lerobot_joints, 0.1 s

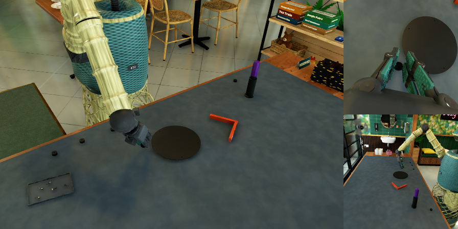R joints 143 10 -4 102 23 -63 37, 683 -224 63, -27 48 -83, 87 50 0, 20. Torso joints 430. Camera 1401 -633 830, -63 48 -61, 58 81 3
{"j1.pos": 142.5, "j2.pos": 10.0, "j3.pos": -3.8, "j4.pos": 102.1, "j5.pos": 22.7, "j6.pos": -63.1, "j7.pos": 37.1, "grip.pos": 18, "t1.pos": 430.1}

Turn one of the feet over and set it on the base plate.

{"j1.pos": 145.7, "j2.pos": 3.0, "j3.pos": -1.9, "j4.pos": 106.2, "j5.pos": 17.1, "j6.pos": -50.7, "j7.pos": 44.8, "grip.pos": 11, "t1.pos": 429.3}
